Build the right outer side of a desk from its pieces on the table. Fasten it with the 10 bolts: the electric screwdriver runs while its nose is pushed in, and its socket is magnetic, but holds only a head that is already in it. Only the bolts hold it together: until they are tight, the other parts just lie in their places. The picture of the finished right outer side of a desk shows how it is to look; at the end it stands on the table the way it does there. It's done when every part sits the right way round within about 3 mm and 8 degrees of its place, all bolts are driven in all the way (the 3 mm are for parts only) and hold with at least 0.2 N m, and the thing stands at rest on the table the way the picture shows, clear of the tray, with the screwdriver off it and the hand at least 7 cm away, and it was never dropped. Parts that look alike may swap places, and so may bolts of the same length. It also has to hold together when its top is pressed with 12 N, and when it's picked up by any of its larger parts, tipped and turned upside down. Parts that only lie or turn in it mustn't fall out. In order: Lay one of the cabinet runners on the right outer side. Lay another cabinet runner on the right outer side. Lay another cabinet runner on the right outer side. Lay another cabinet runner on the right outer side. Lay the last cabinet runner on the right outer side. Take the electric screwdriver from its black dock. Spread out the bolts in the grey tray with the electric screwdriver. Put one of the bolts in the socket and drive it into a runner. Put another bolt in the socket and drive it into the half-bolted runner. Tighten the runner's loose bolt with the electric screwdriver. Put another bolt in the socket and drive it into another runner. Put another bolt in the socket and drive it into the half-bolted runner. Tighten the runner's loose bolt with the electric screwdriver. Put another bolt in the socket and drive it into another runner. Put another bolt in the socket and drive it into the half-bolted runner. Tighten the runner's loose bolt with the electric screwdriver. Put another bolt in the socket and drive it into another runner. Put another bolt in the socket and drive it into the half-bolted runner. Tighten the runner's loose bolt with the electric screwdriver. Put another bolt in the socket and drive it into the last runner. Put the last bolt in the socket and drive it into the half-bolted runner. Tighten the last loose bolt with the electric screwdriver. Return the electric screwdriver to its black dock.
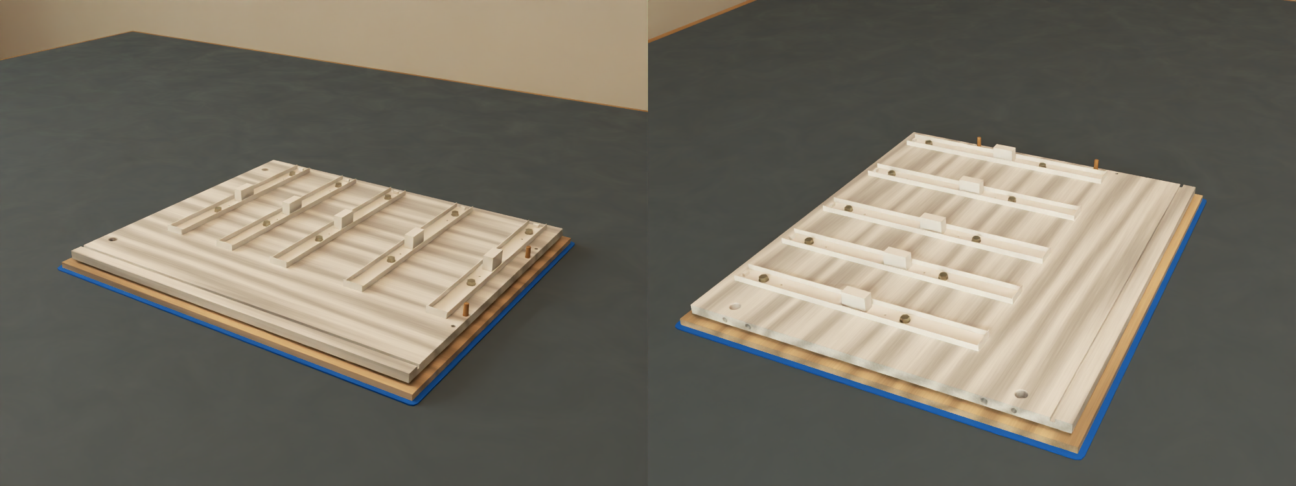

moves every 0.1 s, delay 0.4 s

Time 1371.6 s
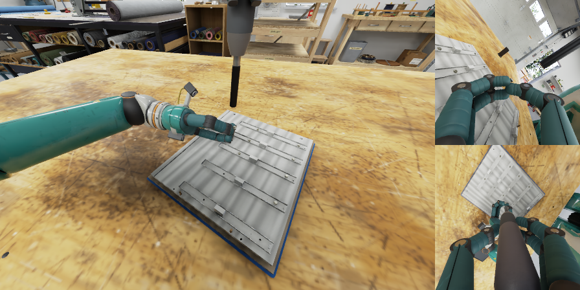C545 R505498306500600494517494402021t500482643i512521646m488518646e570436272 L508547305595504470484424437000t500505628i512496630m488496630e408531263 E515545

R503511501 L501501500500500496500
R501507501
R501505500 L500500500
R500503499
R500502500 L500500500
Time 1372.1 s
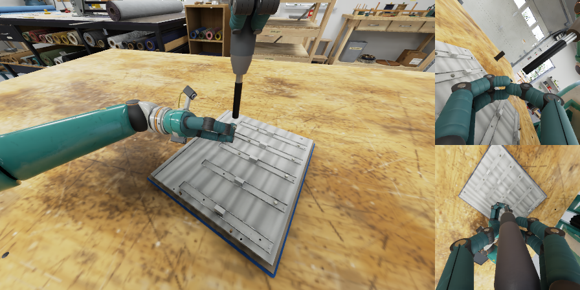C545 R507504307500600494518494402021t500482643i512521646m488518646e571440273 L508546305595495470477426437000t500505628i512496630m488496630e411533262 E515545

hold
R500499500
L500499500
hold
hold
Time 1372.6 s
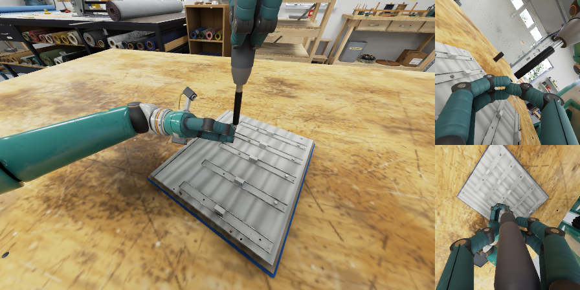C545 R507507307500600494518494402021t500482643i512521646m488518646e571441273 L508546305595494470475427437000t500505628i512496630m488496630e412533262 E515545

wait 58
R500500500
hold
R500501500
R500501500
R500501500
R499501500
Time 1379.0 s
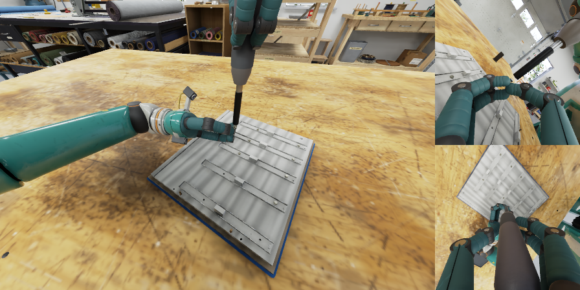C545 R507507307500600494518494402021t500482643i512521646m488518646e571441273 L508546305595494470475427437000t500505628i512496630m488496630e412533262 E515545

R499501500500495500500
R499500500500488500500
R499500500500486500500
R500500499500488500500
R500499499500493500500
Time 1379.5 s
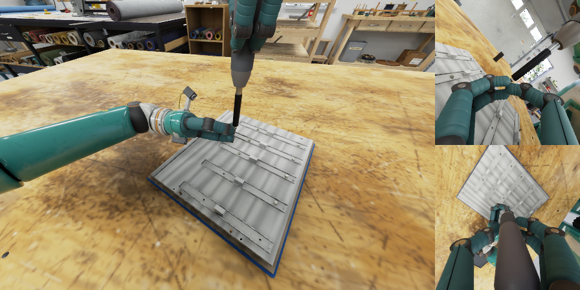C545 R507508307500600494518494402021t500482643i512521646m488518646e571442273 L508546305595494470475427437000t500505628i512496630m488496630e412533262 E515545

R501499500500499500500
R501499501500505500500
R501500501500511500500
R500499501500515500500e500495499
R500499501500518500500
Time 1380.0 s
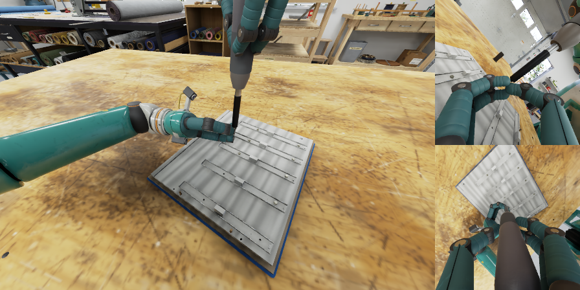C545 R506509307501600494536495407021t500482643i512521646m488518646e571443273 L508546305595494470475427437000t500505628i512496630m488496630e412533262 E515545

R499499500500518500500
R499500499500516500500
R500500499500512500500
R501500499500507500500
R501500499500501500500
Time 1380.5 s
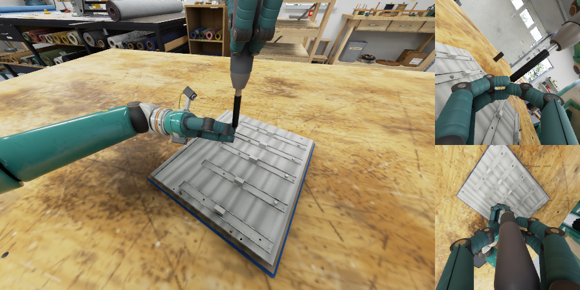C545 R507509307500600494516494401021t500482643i512521646m488518646e571442273 L508546305595494470475427437000t500505628i512496630m488496630e412533262 E515545

R500500500500495500500
R500500500500489500500
R499500500500485500500
R499500500500487500500
R500499500
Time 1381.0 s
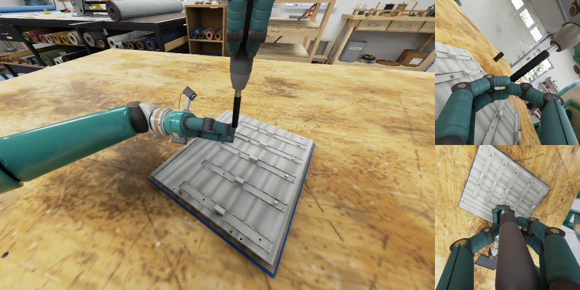C545 R507509307499600494498494400021t500482643i512521646m488518646e572441273 L508546305595494470475427437000t500505628i512496630m488496630e412533262 E515545

R500498500
R500496500
R500493500
R500490500
R500491500
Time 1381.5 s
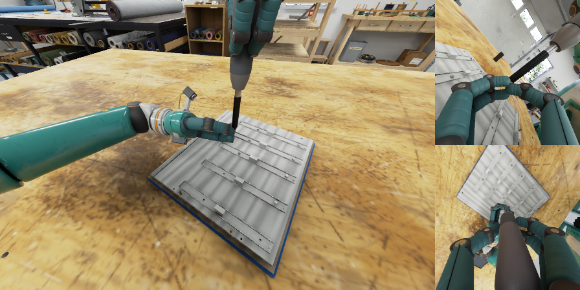C545 R507509307500600494517494402021t500482643i512521646m488518646e571442273 L508546305595494470475427437000t500505628i512496630m488496630e412533262 E515545

L500501500t500498499
hold
Lm500502499
hold
hold
